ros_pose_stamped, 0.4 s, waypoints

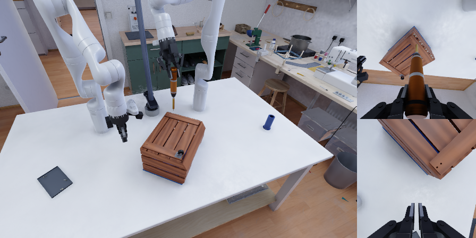R 390 -220 208, -1 0 -100, 100 6 -1, 7. L 267 58 415, 47 6 -88, -14 99 0, 31. Camera 1016 -216 807, -71 29 -64, 36 93 3
right_pose: {position: {x: 0.3898, y: -0.2199, z: 0.2075}, orientation: {x: -0.687, y: -0.727, z: 0.002, w: 0.003}}
right_gripper: {position: 0.0073}
left_pose: {position: {x: 0.2668, y: 0.0585, z: 0.4145}, orientation: {x: -0.069, y: 0.967, z: 0.016, w: 0.247}}
left_gripper: {position: 0.0306}

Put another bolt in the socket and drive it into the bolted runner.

right_pose: {position: {x: 0.4113, y: -0.3141, z: 0.1768}, orientation: {x: -0.851, y: -0.525, z: -0.002, w: -0.001}}
right_gripper: {position: 0.0086}
left_pose: {position: {x: 0.2580, y: 0.0333, z: 0.4023}, orientation: {x: -0.068, y: 0.967, z: 0.014, w: 0.246}}
left_gripper: {position: 0.0011}
